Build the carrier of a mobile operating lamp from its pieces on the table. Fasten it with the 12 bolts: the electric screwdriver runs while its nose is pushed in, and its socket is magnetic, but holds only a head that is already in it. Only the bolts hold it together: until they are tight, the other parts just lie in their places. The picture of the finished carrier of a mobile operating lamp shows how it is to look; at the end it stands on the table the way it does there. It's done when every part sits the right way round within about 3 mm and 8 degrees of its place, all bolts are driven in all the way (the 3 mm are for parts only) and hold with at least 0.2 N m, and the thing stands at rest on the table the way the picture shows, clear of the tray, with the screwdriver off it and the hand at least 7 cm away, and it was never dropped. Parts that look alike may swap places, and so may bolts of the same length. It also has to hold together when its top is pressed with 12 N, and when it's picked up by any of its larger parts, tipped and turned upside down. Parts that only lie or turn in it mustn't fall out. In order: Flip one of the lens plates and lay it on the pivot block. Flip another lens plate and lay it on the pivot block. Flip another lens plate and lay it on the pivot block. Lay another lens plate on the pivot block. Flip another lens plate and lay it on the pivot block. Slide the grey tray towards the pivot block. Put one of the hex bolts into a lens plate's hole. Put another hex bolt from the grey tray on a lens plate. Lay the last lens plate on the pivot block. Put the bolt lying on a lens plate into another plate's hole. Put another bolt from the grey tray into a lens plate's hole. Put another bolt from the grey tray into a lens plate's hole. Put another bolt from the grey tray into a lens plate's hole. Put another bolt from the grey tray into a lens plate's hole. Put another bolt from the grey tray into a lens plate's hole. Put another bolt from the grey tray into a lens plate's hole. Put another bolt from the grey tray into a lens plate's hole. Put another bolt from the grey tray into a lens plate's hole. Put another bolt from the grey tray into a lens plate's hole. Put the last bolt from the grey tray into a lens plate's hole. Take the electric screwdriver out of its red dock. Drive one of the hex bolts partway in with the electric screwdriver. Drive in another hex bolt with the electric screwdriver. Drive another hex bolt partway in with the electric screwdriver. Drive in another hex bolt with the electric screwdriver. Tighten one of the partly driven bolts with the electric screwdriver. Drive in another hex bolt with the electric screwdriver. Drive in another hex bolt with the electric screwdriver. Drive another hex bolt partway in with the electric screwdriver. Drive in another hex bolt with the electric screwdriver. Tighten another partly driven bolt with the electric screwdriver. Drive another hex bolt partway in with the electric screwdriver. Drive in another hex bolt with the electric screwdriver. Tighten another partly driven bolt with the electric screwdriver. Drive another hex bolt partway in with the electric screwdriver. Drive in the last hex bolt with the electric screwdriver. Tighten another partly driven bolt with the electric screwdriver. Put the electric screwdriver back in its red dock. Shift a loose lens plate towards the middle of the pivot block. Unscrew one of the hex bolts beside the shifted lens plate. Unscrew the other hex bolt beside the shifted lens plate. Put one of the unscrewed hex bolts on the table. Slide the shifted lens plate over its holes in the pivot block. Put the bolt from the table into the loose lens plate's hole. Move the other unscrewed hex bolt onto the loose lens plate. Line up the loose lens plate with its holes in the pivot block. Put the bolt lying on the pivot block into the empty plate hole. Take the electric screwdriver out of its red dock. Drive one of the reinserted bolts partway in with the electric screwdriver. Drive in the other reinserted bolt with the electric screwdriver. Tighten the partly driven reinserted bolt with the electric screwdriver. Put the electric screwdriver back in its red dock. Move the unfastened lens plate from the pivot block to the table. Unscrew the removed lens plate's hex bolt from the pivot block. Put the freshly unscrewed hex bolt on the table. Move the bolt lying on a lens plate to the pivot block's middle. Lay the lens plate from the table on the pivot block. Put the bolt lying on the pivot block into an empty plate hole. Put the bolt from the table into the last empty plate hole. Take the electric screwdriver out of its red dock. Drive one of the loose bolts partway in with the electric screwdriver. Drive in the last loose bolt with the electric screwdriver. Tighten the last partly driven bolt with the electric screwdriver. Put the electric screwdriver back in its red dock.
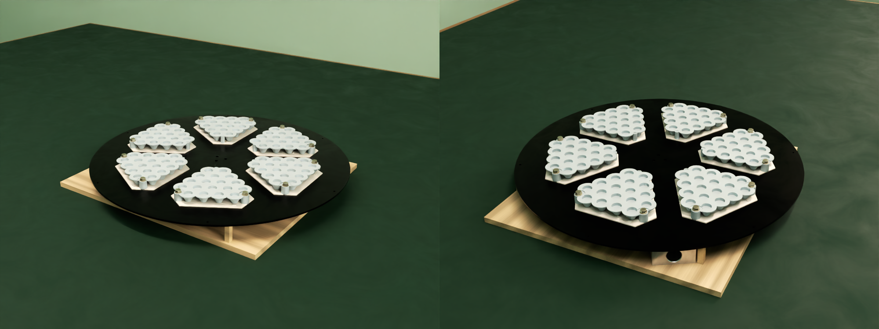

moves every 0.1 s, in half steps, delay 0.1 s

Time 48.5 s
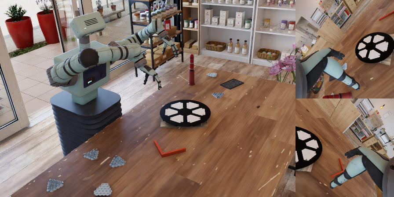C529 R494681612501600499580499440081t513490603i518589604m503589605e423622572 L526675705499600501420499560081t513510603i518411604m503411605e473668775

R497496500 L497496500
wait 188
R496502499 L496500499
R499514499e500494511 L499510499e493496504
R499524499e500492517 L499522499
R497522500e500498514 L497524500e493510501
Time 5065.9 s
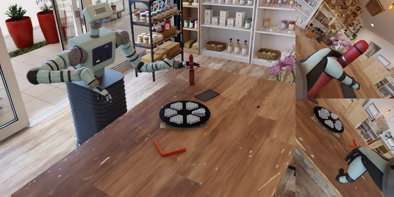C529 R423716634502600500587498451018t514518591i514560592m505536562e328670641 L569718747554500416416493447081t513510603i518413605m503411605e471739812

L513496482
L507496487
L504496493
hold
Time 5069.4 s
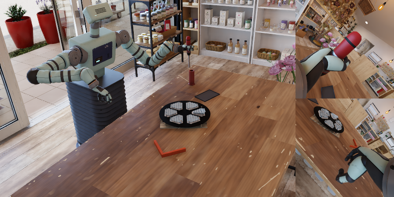C529 R423716634502600500587498451018t514518591i514560592m505536562e328670641 L562683734540500408408494461000t529445585i517469560m505470559e489728810

L421500440501538501500m500492486
L421502437501538501500e510490513
L424500437500540500500t499494497i501491486
L423498438500540500500m500491486
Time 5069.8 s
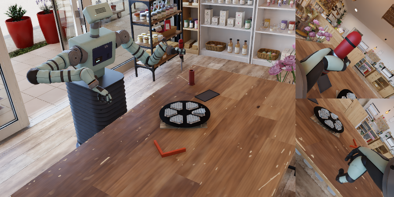C529 R423716634502600500587498451018t514518591i514560592m505536562e328670641 L544684719512500401401493488000t529446586i517470560m505470559e490727812

L421496443500540500500i501491485
L420496444500540500500e521478502
L421498445501538501500t498494496
L420498441503538500500
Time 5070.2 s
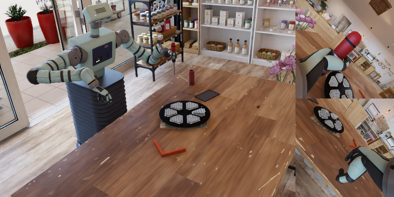C529 R423716634502600500587498451018t514518591i514560592m505536562e328670641 L527684706484500401402493516000t529445586i516470559m504470558e493724810

L420496436501540499500t498494495
L423496436500538500500e533472471
L431496441500534500500
L448494458500528500500
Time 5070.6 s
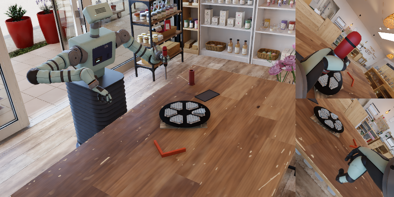C529 R423716634502600500587498451018t514518591i514560592m505536562e328670641 L509684691458500409410493542000t529445585i516470559m504471558e499720803

L466494477501518499500
L483496491501510499500m501491487
hold
Li502491485
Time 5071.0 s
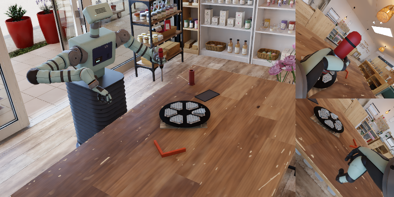C529 R423716634502600500587498451018t514518591i514560592m505536562e328670641 L505683687450500414414493550000t529445585i516470559m505471558e501717801

Lt499498499
L499496501t500499500
Lt500500501
hold
Lm500490488
hold
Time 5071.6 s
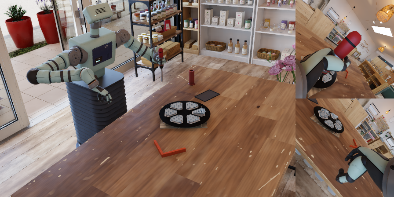C529 R423716634502600500587498451018t514518591i514560592m505536562e328670641 L505683687450500414414493550000t530447587i517470559m505471557e501717801

Lt499498498
hold
hold
Li501490486
hold
Lm500490489
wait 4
Lt499497499
hold
hold
Lt499498499i502490487
hold
Lm500490489
hold
hold
hold
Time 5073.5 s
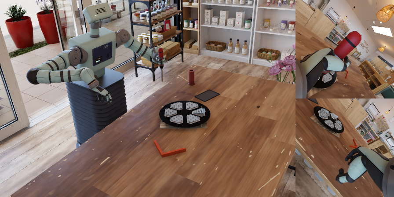C529 R423716634502600500587498451018t514518591i514560592m505536562e328670641 L505683687450500414414493550000t530447586i516470559m504471558e501717801

hold
hold
hold
Li501490487
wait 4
Lt499497498
hold
Lt499496498m501490489
hold
B504496500
Lt499498499 B510487501
B517477503
B525469504
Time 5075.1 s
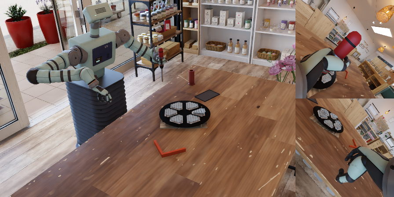C529 R424716631502600499587498451018t514518591i514560592m505536562e329670634 L505683684450500413414493550000t530447586i516470559m505470558e501717795

Lt499498499m500490489 B531462504
B535456504
B538453505
B539452506
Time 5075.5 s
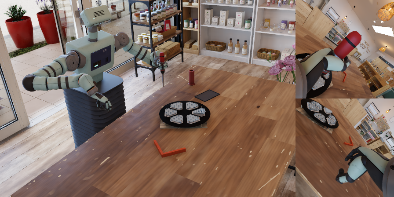C529 R425716607502600500588498452018t514518591i514560592m505536562e330670609 L506684661451500413413493549000t530447587i516470559m505470558e500717772

B538452505
B536454505
B533459505
B528465504
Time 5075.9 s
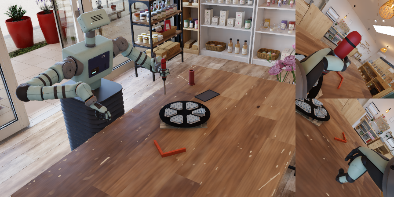C529 R427717581502600500589498454018t514518591i514560592m505536562e332670582 L507683636452500412412493547000t530447587i516470559m505470558e500717749

B521473502
B514482502
B507492501
Lm500490489
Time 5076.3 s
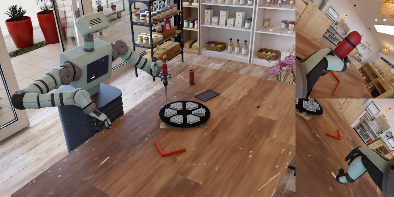C529 R429717568502600501589498455018t514518591i514560592m505536562e333669571 L508684624453500412412493547000t530447587i516470559m505470558e500717739

hold
hold
hold
Li502490487
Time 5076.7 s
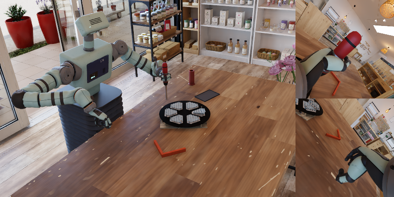C529 R429716569502600500589498455018t514518591i514560592m505536562e333670571 L508683625453500412412493547000t530447587i516470559m505470558e500717738

Lt499497498
hold
Lt499498499
hold
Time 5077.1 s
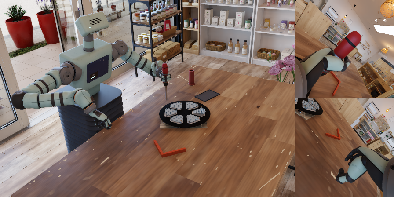C529 R429716568502600500589498455018t514518591i514560592m505536562e333670571 L508683624453500412412493547000t530447586i517470559m505470558e500717738

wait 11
Li501490486
hold
hold
hold
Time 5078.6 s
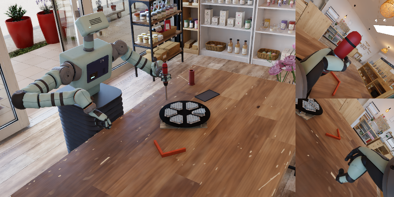C529 R429716568502600500589498455018t514518591i514560592m505536562e333670571 L508683625453500412412493547000t529446586i516470559m504470558e500717738

hold
Lt499497498
hold
Lt499496498
Lt499496498
hold
hold
Lt498496497
hold
Lt498495497i502490486m500490488
Lt499497499
Lt500499499
Lt500499499
hold
hold
Li502490487
hold
hold
hold
hold
hold
hold
hold
hold
Li501490487
Lm501490489
hold
hold
hold
hold
Lm500490489
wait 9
Lm500490489
hold
R500496503
R508496511500496500500
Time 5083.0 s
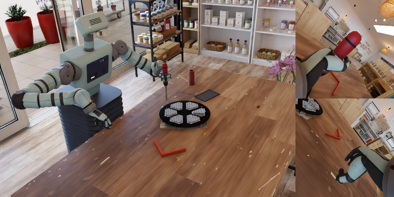C529 R429716568502600500589498455018t514518591i514560592m505536562e333670571 L508683625453500412412493547000t530447586i516470559m505470558e500717738

R521496521500490500500 Lt499497499
R541492536500480500500
R556490549500474500500 Lt498496499
R564488557499470499500 Lt499498499
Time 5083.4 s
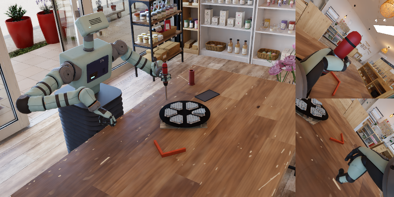C529 R437716575502600501594499467018t514518591i514560592m505536562e342678568 L508683624453500412412493547000t530447587i516470559m505470558e500717738

R567488560499466499500
R566490559500466500500
R566490559500468500500
R569488562501468499500
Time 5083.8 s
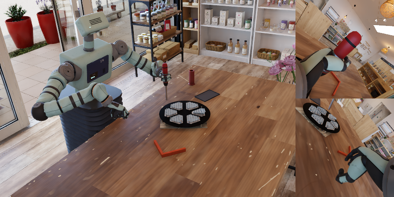C529 R452714588501600500600499492018t514518591i514560592m505536562e361686565 L508683624453500412412493547000t530447587i516470559m505470558e500717738

R570486563501468499500e595532505
R567488560499470499500
R563490553499472499500 Li502490487
R546490539500478497500
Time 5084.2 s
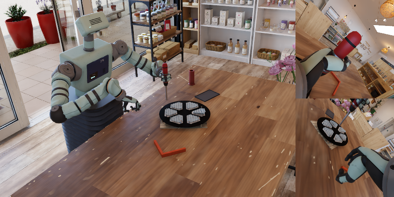C529 R467712601501600500599499516018t514518591i514560592m505536562e381690567 L508683625453500412412493547000t530447587i516470559m505470558e500717738

R529492524501486499500
R511494511
hold
R497498500
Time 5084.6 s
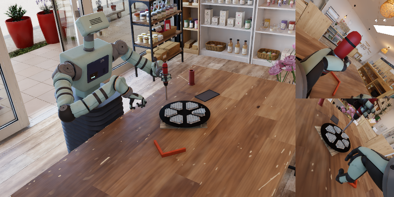C529 R471712604501600501598499522018t514518591i514560592m505536562e386690568 L508683625453500412412493547000t530447587i517470559m505470558e500717738

hold
R499496501
R499496501
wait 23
Li501490488
hold
hold
hold
hold
Lt499497498
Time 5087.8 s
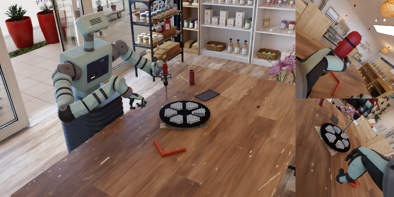C529 R471712604501600501598499522018t514518591i514560592m505536562e386691568 L508683625453500412412493547000t529446586i516470559m505470558e500717738

hold
Lt499496498
hold
hold
Lt498496498
Lt498496497i502490487
hold
Lt499497498
Lt500499499
Lt500499500
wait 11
Lm500490488
hold
L503502494501498499500
L513512485501494499500
L524524473503490500500
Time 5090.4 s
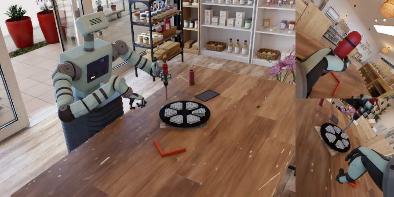C529 R471712604501600501598499522018t514518591i514560592m505536562e386691568 L509684624454501411411493546000t530447587i517470559m504470558e499718737

L533536465503486500500
L537540461503484500500
L539540457503484500500
L540540455503482500500
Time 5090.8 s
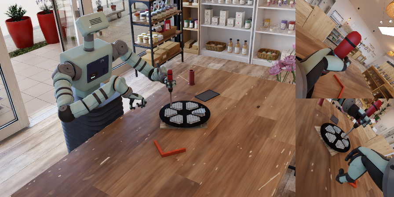C529 R471712604501600501598499522018t514518591i514560592m505536562e386691568 L517693615463502407407492537000t530447587i517470559m504470558e495722728

L537542455503482500500
L533540459503484500500i501490486
L529534466503484500500
L519522479
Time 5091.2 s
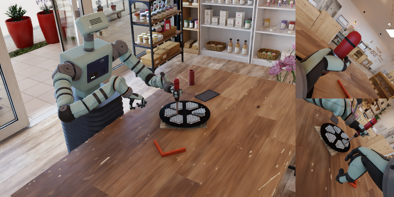C529 R471712604501600501598499522018t514518591i514560592m505536562e386691568 L526703605474503404404491526000t530447587i516470559m504471558e489726717

L507512490501494499500
hold
Lt499497498
hold
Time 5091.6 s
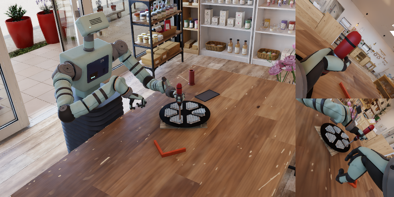C529 R471712604501600501598499522018t514518591i514560592m505536562e386691568 L528706603478503403403492522000t530447587i516470559m504471558e487726715

L499496501i502490487
Lt498496498m501490489
Lt499497498
Lt499498499
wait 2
Lm500490489
hold
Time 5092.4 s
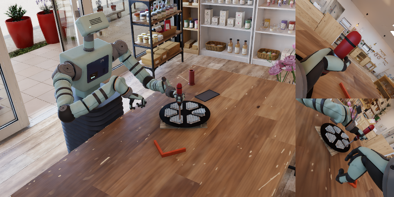C529 R471712604501600501598499522018t514518591i514560592m505536562e386691568 L528706603478503403403492522000t530447586i517470559m505471558e487727715

hold
hold
hold
hold
Lm500490490
hold
hold
hold
hold
hold
hold
hold
hold
hold
Li501490488
hold
hold
hold
hold
hold
hold
Lm500490489
Li502490487
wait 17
Lm501490489
hold
hold
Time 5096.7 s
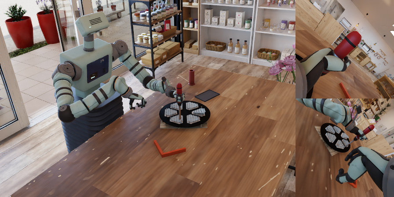C529 R471712604501600501598499522018t514518591i514560592m505536562e386691568 L528706603478503403403492522000t530447586i517470559m505470558e487727715

hold
hold
Lm500490489
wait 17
Lm500490489
hold
hold
hold
hold
hold
hold
hold
hold
Lm500490488
hold
hold
hold
hold
Lm500490489
hold
hold
hold
hold
hold
L501496501
